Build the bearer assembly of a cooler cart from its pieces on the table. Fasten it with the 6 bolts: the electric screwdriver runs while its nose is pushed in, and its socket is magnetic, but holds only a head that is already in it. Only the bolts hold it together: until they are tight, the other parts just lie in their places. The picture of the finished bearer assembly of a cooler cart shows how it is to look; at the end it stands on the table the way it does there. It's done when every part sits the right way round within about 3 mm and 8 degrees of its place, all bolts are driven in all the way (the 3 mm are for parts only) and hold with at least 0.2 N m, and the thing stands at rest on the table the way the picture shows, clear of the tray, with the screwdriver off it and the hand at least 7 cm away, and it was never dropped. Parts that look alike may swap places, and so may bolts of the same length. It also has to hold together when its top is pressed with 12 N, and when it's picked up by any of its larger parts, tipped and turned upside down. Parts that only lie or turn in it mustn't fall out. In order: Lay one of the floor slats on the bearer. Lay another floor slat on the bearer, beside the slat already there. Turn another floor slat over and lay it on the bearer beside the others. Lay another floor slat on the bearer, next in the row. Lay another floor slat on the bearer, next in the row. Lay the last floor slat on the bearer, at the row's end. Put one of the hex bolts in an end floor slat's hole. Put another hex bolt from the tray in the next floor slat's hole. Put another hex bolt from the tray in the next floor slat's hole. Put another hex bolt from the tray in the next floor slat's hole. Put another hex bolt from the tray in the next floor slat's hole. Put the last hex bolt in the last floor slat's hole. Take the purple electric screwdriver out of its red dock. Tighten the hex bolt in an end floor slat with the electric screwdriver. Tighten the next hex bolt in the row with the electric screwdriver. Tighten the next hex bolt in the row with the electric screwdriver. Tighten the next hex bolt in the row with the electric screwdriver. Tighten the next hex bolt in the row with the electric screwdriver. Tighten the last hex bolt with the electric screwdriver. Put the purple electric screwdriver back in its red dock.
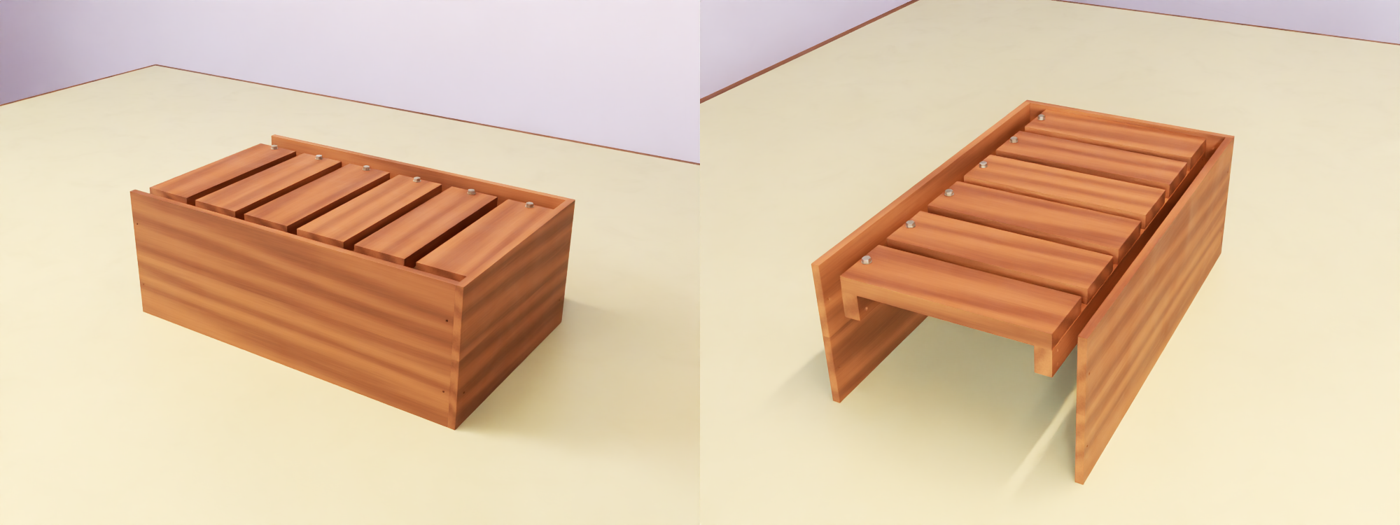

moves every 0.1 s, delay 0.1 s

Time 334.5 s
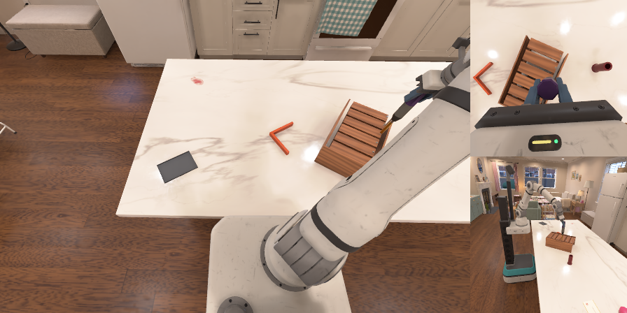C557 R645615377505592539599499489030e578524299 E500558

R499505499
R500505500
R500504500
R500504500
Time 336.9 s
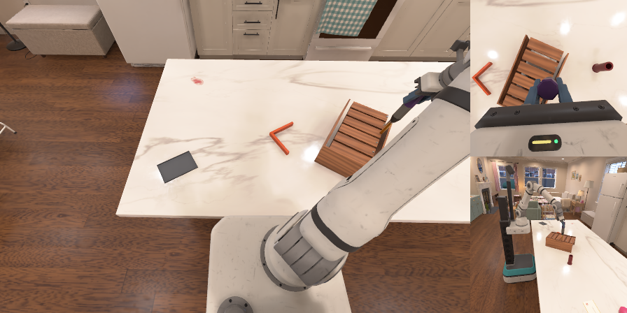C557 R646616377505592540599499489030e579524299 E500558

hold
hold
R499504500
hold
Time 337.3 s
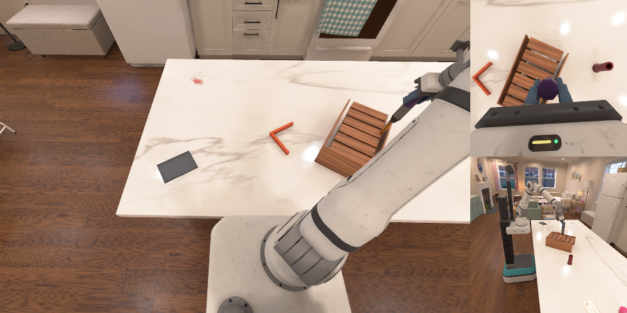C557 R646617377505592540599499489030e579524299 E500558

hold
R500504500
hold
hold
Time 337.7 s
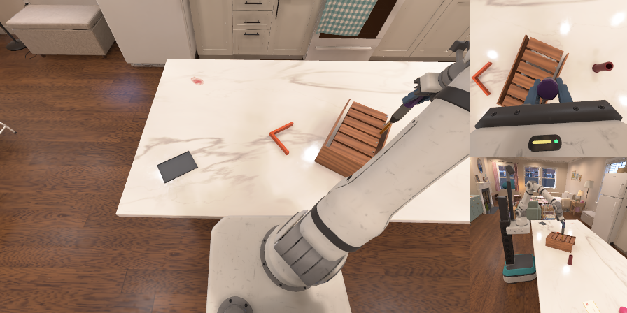C557 R645617377505592539599499489030e579524299 E500558

hold
hold
R500504500
hold
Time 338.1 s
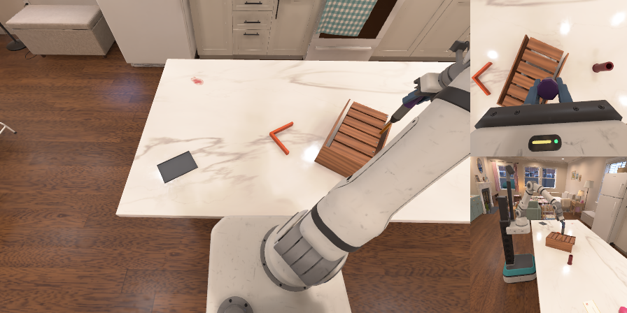C557 R646617377505592540599499489030e579524299 E500558

hold
R499504500
hold
hold
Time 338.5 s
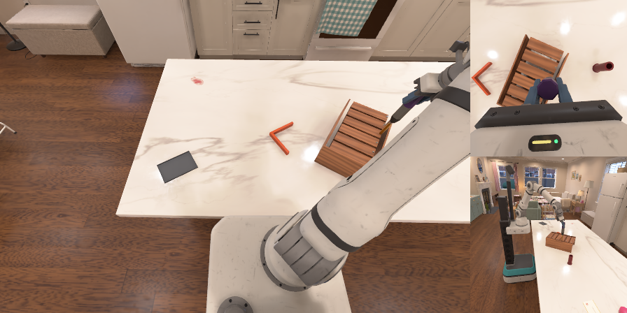C557 R646617377505592540599499489030e579524299 E500558

R500504500
hold
hold
hold
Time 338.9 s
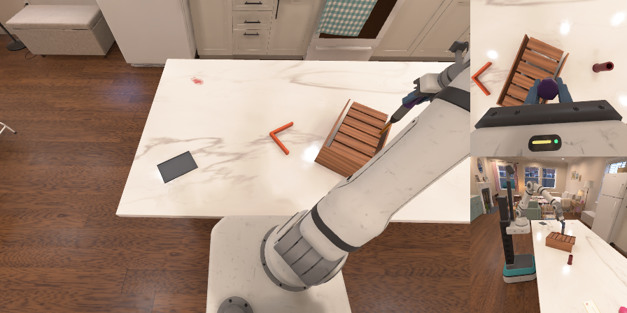C557 R645617377505592539599499489030e579524299 E500558

hold
hold
hold
hold
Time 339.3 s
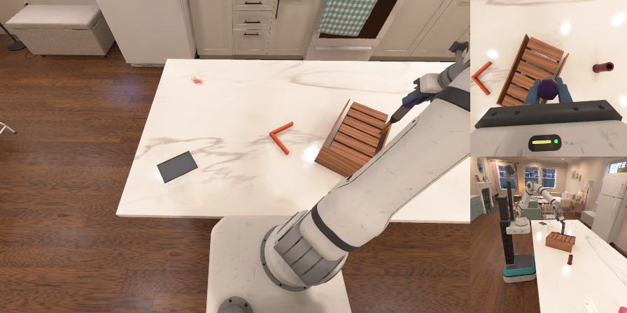C557 R646617377505592540599499490030e579525299 E500558

R500501499499500501500
R503500499499500503500
R510500498500500507500
R516501497500500512500
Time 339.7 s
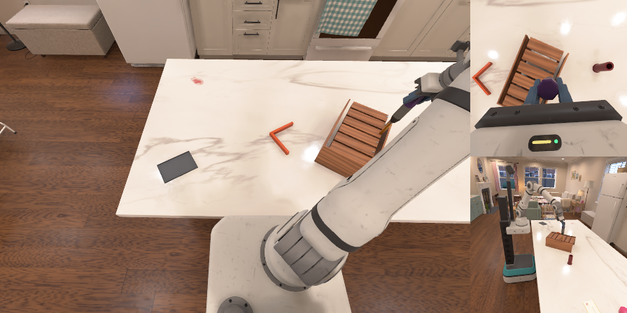C557 R647617377503592540599501489030e581526300 E500558

R521502497500500515500
R524504497500500517500
R525506497501500518500
R523506497501500517500
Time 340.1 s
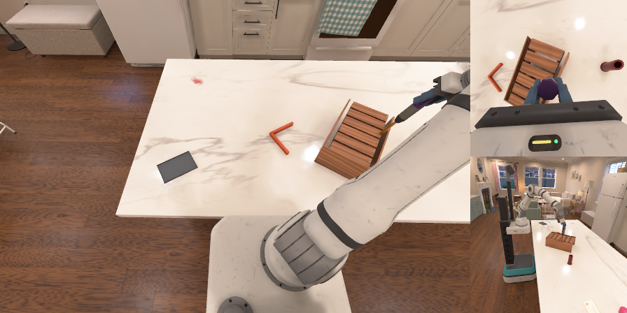C557 R654617376485590541597521490030e592533302 E500558

R518504497501500513500
R512499499501500509500
R505493501500500503500
R498488505500500496500
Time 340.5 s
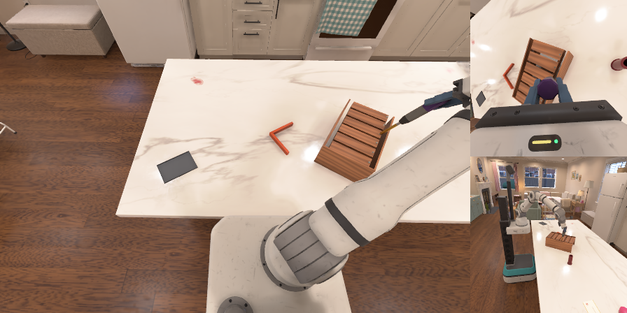C557 R662619375467585542591540490030e605546304 E500558

R491483511499500490500
R488481515499500486500
R487482518498500484500
R486485518498500484500
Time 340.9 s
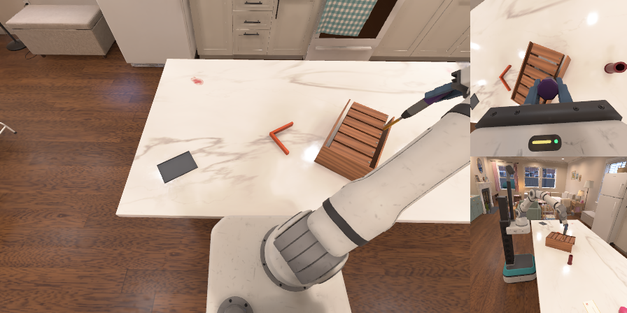C557 R660613380478589541595528490030e598540305 E500558

R487487517498500484500
R488490515499500486500
R491493511499500490500
R495496507499500494500
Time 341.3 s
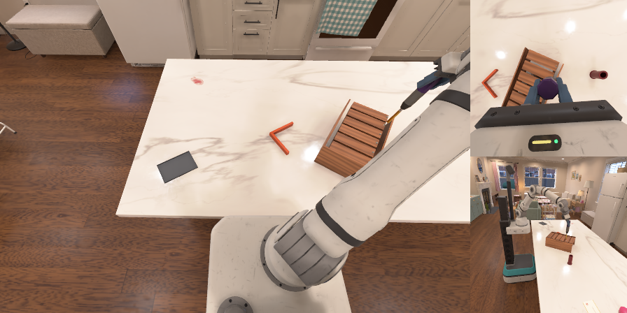C557 R654608388501592538599503489030e585531306 E500558

R498497503500500497500
hold
hold
R500499499
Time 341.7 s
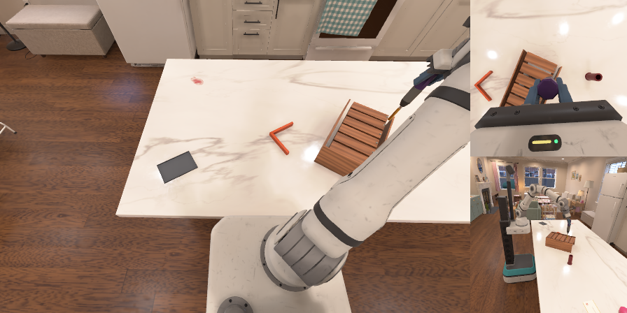C557 R653608389505592538599499489030e584530306 E500558

hold
hold
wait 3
R500504499
R499509498
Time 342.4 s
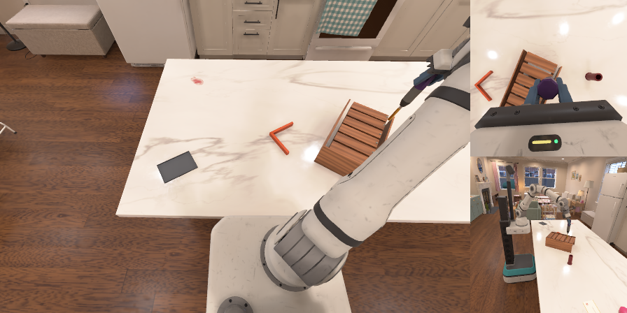C557 R653608389505592538599499489030e584531306 E500558

R499512498
R500510499
R500507499
R500505499
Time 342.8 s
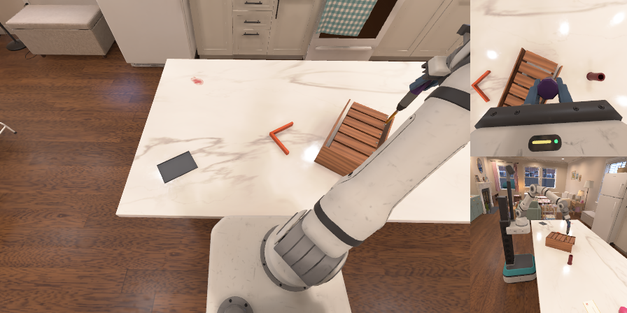C557 R653613388505592538599499489030e585531307 E500558

R499503499
R500503499
R500503500
R500504500
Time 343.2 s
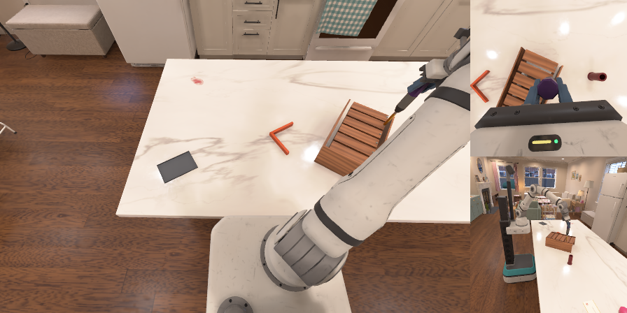C557 R653615388505592538599499489030e585532307 E500558

R500503500
R500500500
R500499500
hold
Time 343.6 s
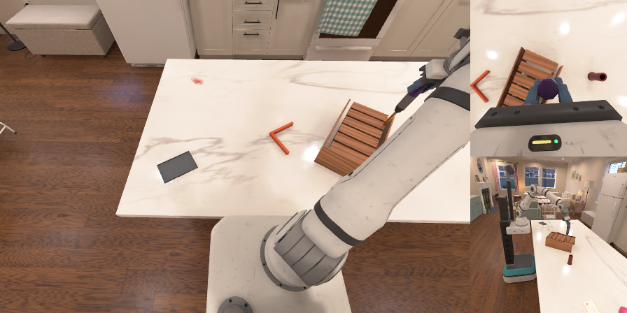C557 R653615388505592538599499489030e585532307 E500558

hold
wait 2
R500502500
R500504499
R500505499
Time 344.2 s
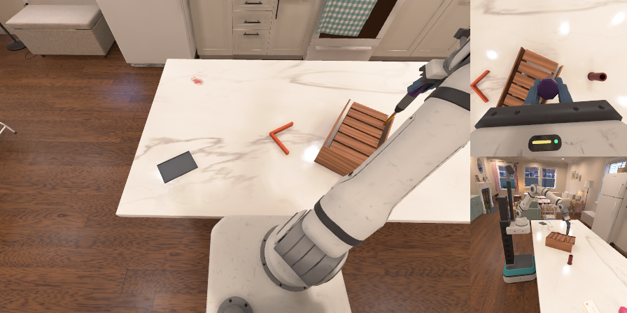C557 R653615388505592538599499489030e585532307 E500558

hold
R500504500
hold
R500504500
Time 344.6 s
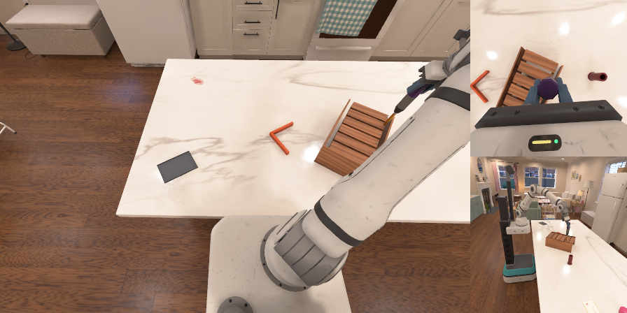C557 R653615388505592538599499489030e585532307 E500558

R500504500
hold
hold
R500504500
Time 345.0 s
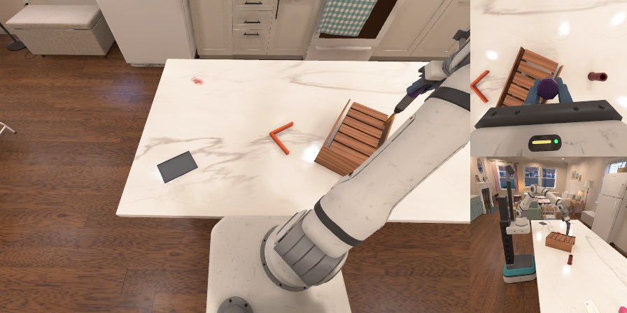C557 R653616388505592538599499489030e585532307 E500558

hold
hold
R500504500
hold
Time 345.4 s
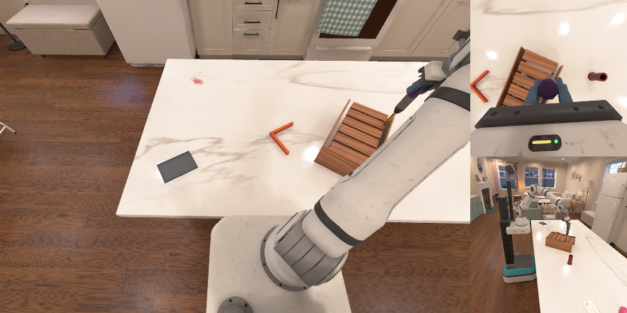C557 R653616388505592538599499489030e585532307 E500558

hold
R500504500
hold
hold
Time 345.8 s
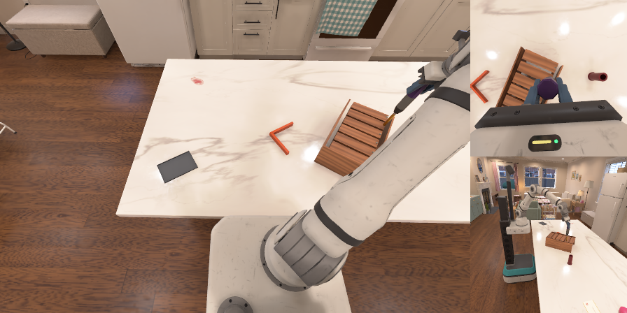C557 R653616388505592538599499489030e585532307 E500558

R500504500
hold
hold
R500504500
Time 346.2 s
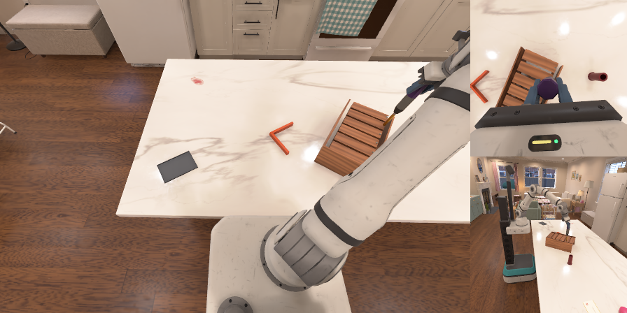C557 R653616388505592538599499489030e585532307 E500558

hold
hold
R501504500
hold
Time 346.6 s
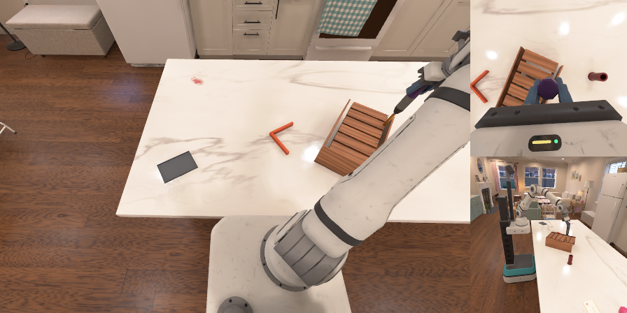C557 R653616388505592538599499489030e586532307 E500558

R500504500
R500504500
R500504500
hold
